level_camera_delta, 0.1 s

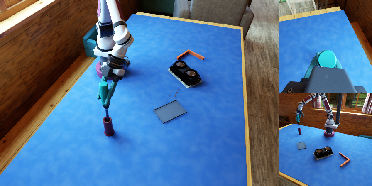R -139 582 551, -34 84 -42, -78 0 63, 33. Camera 814, 0 71 71, 100 0 0

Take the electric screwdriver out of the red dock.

R521465512500494501467
